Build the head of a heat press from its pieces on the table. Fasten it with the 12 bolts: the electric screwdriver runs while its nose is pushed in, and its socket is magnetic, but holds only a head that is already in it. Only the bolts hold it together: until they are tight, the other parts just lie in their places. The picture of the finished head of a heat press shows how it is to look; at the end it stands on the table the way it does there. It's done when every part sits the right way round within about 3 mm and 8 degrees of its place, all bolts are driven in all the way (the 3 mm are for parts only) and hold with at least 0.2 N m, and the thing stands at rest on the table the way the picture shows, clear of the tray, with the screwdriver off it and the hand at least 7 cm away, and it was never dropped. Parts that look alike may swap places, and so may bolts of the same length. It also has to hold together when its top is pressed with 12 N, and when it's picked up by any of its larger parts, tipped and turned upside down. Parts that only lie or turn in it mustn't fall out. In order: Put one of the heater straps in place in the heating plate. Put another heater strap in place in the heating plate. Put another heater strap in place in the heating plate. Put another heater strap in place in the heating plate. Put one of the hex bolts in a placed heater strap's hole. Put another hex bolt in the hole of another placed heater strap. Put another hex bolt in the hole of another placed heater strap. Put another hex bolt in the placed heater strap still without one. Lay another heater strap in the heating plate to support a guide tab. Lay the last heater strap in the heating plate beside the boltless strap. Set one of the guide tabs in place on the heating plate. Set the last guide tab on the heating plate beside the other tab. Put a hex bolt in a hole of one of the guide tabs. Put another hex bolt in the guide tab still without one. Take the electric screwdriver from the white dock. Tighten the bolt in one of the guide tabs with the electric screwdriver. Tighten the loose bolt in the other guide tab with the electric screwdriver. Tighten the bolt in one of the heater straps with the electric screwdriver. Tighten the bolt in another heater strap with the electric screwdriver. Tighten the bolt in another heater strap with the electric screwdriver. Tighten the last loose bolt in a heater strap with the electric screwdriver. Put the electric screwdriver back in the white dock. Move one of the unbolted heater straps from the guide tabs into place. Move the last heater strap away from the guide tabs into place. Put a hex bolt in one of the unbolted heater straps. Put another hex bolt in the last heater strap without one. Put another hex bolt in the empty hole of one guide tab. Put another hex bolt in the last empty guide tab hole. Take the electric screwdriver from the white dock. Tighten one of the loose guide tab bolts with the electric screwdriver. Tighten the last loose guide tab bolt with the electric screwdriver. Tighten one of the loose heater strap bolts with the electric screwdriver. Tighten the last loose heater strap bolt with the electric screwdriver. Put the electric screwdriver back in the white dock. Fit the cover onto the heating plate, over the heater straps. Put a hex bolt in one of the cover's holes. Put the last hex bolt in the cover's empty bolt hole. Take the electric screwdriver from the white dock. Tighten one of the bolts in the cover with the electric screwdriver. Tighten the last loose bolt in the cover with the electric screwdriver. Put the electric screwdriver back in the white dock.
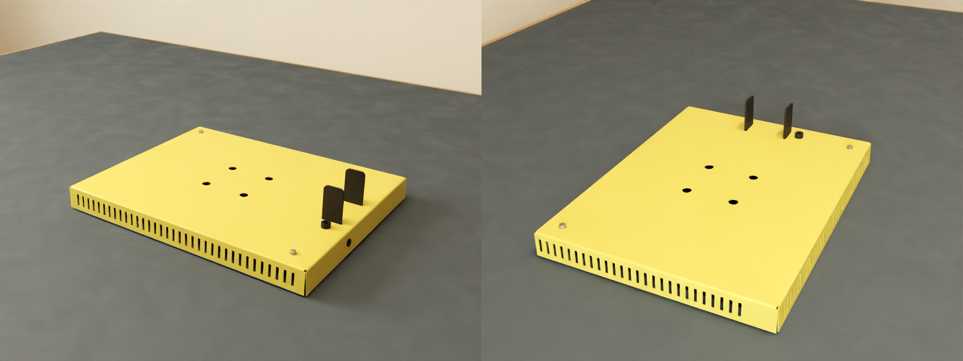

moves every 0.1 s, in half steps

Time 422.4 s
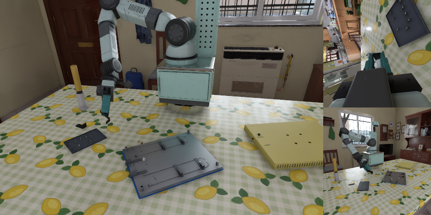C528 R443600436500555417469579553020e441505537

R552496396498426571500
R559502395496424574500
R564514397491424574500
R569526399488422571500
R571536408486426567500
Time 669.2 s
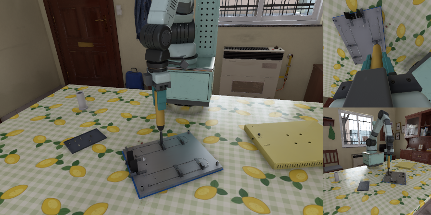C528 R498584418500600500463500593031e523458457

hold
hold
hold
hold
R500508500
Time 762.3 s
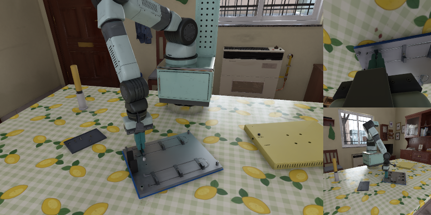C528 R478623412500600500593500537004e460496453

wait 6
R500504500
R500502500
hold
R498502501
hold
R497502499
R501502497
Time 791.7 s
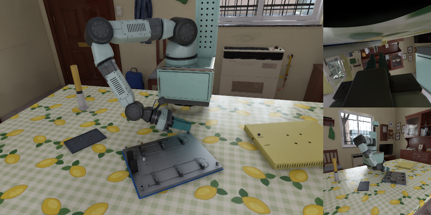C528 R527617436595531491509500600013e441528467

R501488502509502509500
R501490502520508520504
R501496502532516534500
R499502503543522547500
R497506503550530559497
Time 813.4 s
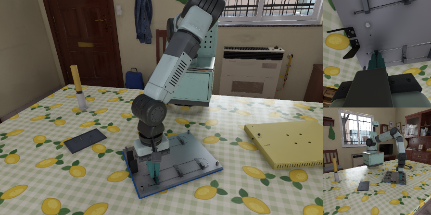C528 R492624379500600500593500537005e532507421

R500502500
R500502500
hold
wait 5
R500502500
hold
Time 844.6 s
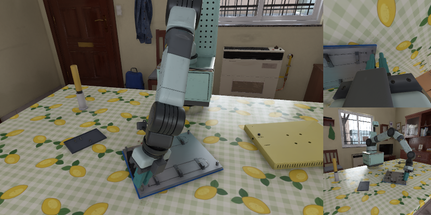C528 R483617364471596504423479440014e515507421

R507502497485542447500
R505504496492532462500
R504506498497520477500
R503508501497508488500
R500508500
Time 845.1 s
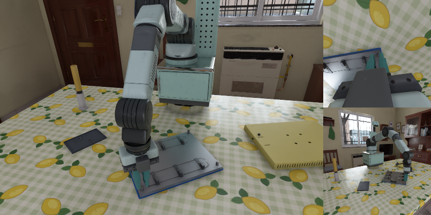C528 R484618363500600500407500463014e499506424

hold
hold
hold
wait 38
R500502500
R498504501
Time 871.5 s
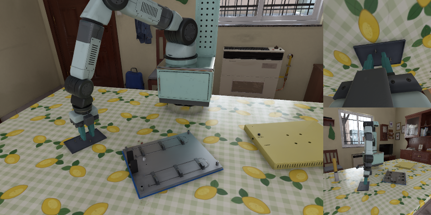C528 R422623433490599511429500430026e460495454

R500502500
R499506503500504500500
R500510504500506500500
R500512504500508500500
R500514504500506500500
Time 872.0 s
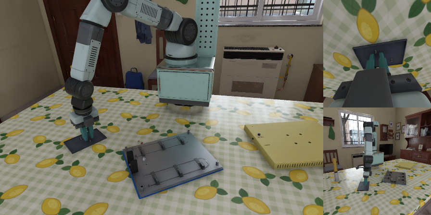C528 R422625433490599511426500432014e459496454

R500514504500504500500
R499512503
R499508503
R498506501
R500506500
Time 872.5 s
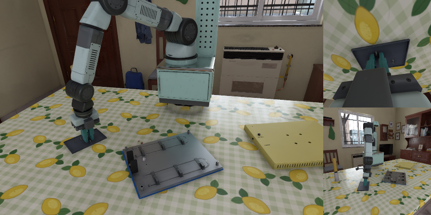C528 R421628434490599511425500434014e459499453

R500504500
R500504500500500500486
hold
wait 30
R503502501
R503500501
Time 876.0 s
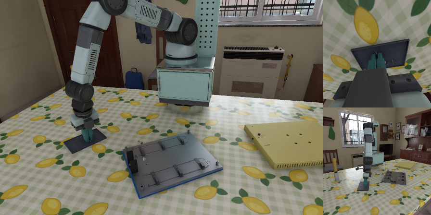C528 R421628434490599511425500434006e459499453

R500494500
R502488499500502500500e510490493
R507480497501506502500
R518472492500512504500
R535464485499522507500
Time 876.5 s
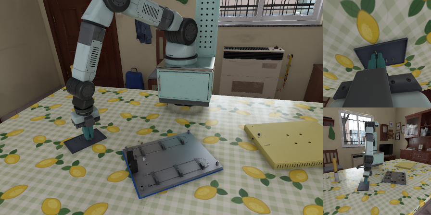C528 R423624433489599512422499437006e462495451

R551460477498530510500
R567458473499538512500
R574460474498544514500
R577464477496546515500
R577468477494546516500
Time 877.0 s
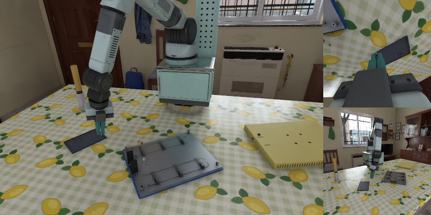C528 R440614427483598514407488467006e483485441

R574474480491546515500
R573480483486546513500
R578484483476546506500
R575490482465542496500
R573494483452538486500
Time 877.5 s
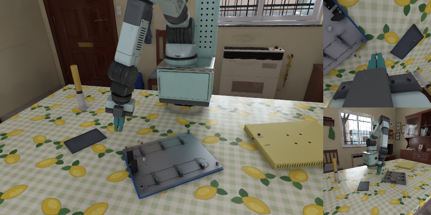C528 R459609422480598505402480509006e500478439

R566496486446534478500
R558494488446530471500
R553492487449526468500e356498605
R551490486452524466500e367518600
R554490489452522460500e374538595
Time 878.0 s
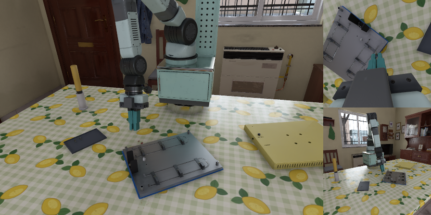C528 R474608419498594465408512538006e472474461

R560488493450522450500
R568488496449522439500e346606636
R568484496455522433500
R567484499460520428500
R568484505474516422500
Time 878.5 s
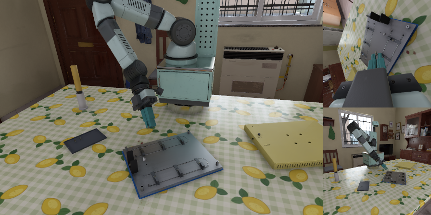C528 R491604418529566431438568539006e439501494

R571488512497510418500
R570494519522502420500
R570502526544496421500
R571508532563492424500
R568512535572490431500
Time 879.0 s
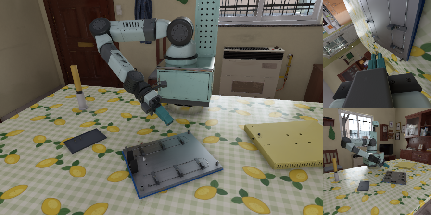C528 R507603423562548438491583555006e432534516

R564516542577486437500
R561522545582486442500
R554524542579486452500
R547526536573486461500
R534526528556488473500
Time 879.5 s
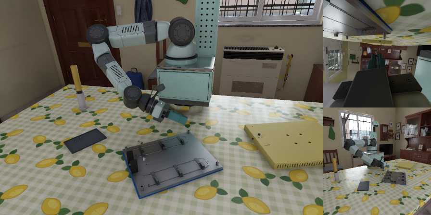C528 R524609434591536481512519597006e432539497

R524526520538492483500
R514524511523494492500
R503518503
R500514500
R499510498
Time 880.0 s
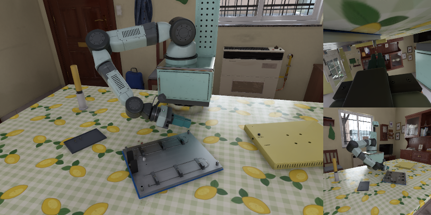C528 R527614437595531492509500600006e434543490

R499506498
hold
hold
R500500500
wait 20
R500504500
R502508499
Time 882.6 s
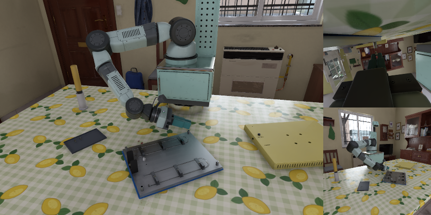C528 R527615436595531492509500600006e434543489

R503510501
R503510503
R503510501
R502510499
R502508499
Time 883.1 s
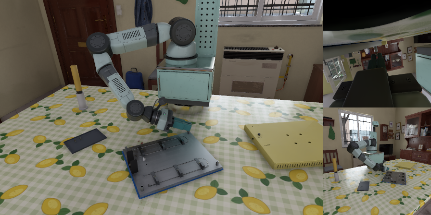C528 R528617436595531492509500600006e434546489

hold
R500502500
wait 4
R500500500500500500514
R500500500500500500507
hold
hold
hold
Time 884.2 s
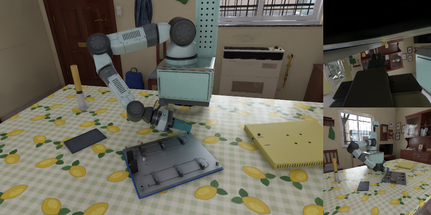C528 R528618436595531492509500600006e434546489

hold
hold
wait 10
R500498500
R500496500
R500490500e497500508
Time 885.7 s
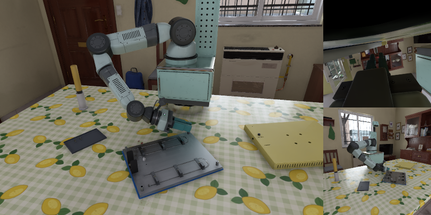C528 R528618436595531492509500600013e434546489

R500486500503502501500
R500486500508504508500
R500490500516506517504
R501494502529512531500
R499500503542520545500
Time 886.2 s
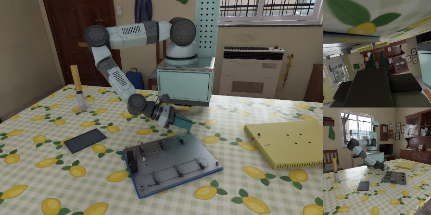C528 R528615436590543491514490599017e434535484

R497504503551530556497
R495506504552538564500
R493506505549544566500
R491506504543548566500
R490504502533550564500
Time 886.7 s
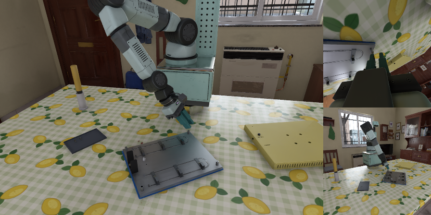C528 R527617438552585495557469576014e460495454

R491500504526550563500
R491500504520548559500
R493500503515544553500e680452447
R496502502509534540500
R498504501505522526500
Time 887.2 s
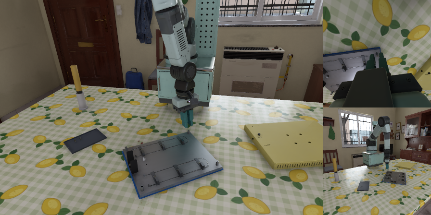C528 R525617439506600499591495542014e503479437

R498508501502512514500
R501508502
R501506502
R501504502
hold
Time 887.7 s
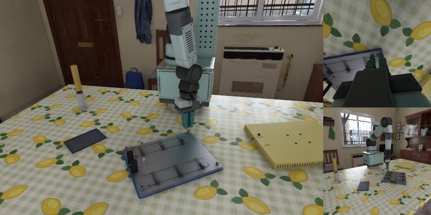C528 R525618439500600500593500537014e509480435

hold
hold
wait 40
R500504500
R502508499502500499497
R504510498502500499507
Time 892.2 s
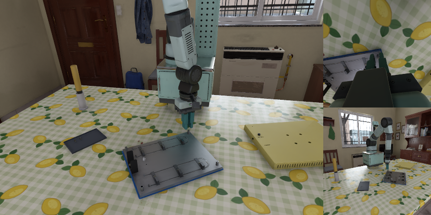C528 R525620439500600500593500537014e508481434

R504510498
R502510499
R499508498
R499506498
hold
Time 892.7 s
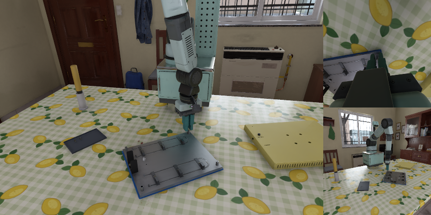C528 R525622438500600500593499537011e508483433

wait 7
R500500500500500500497
R500500500500500500508
hold
R500500500500500500497
R500500500500500500497
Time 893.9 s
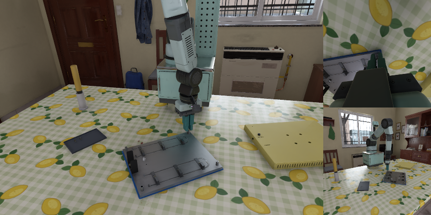C528 R525622438500600500593499537009e508484433

hold
hold
hold
hold
R500502500500500500496
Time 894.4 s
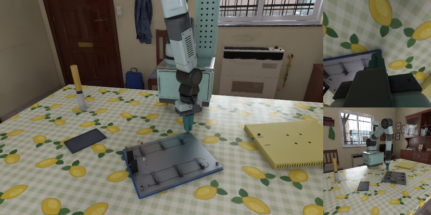C528 R525622438500600500593499537005e508484433

R500502500500500500497
hold
R500504500500500500508
hold
hold
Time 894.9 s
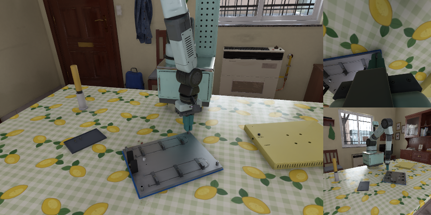C528 R525622438500600500593499537005e507484433

hold
hold
hold
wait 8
R500502500500500500490
R500500500
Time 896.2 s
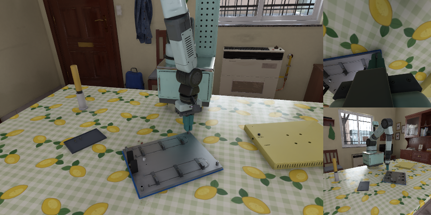C528 R525622438500600500593499537005e507484433

R498498501
R500490500
R500482500
R496474491
R489466481
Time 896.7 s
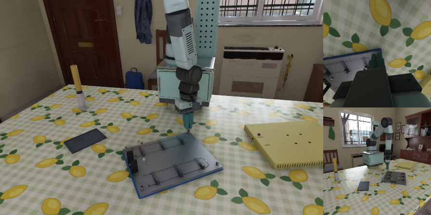C528 R525619438500600500593499537004e509480435

R479458463
R469452446
R460456430
R452464421e577490512
R441472417
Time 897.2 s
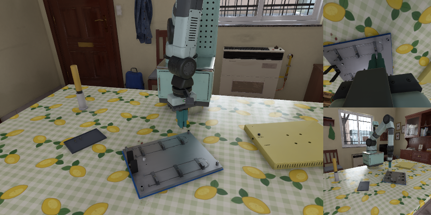C528 R517608424501600500593499537004e529471442

R433480418
R427482419
R426486426
R417490425
R416496428
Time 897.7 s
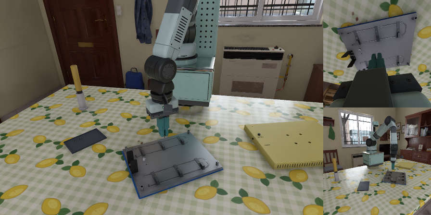C528 R500604405501600501593499537004e528477436

R409502433
R406510436
R412518445
R423524453
R439526466
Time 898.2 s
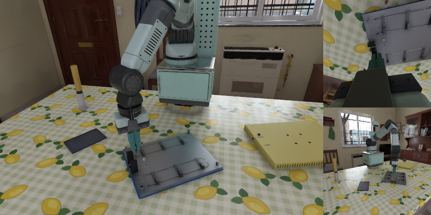C528 R477606389501600501593499537004e516490428

R459526477
R479522487
R492520497
R500512500
hold
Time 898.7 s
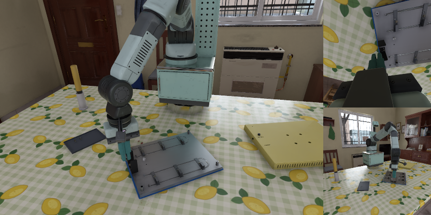C528 R470612385501600500593499537004e511496425

R500502500
hold
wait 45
R502502499
R504512500
R508524503
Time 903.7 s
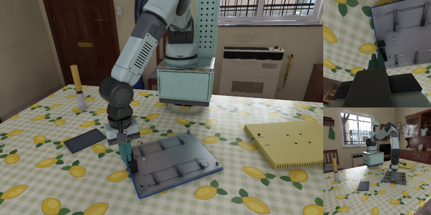C528 R470614385501600500593499537004e512496425

R511536504
R512540503
R510536502
R507528501
R502518499
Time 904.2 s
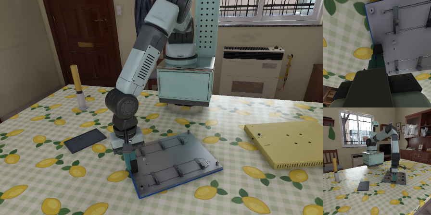C528 R473622386501600500593499537004e511501423

R500512500
R500506500
R501504502
hold
hold
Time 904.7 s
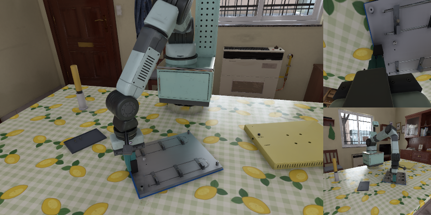C528 R473623386500600500593500537004e511502423

hold
R502504504
R500504504
hold
R499506503
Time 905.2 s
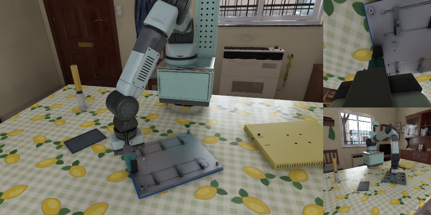C528 R473624386501600500593499537004e511502423

hold
R500502500
R500502500
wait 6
R500502500
hold
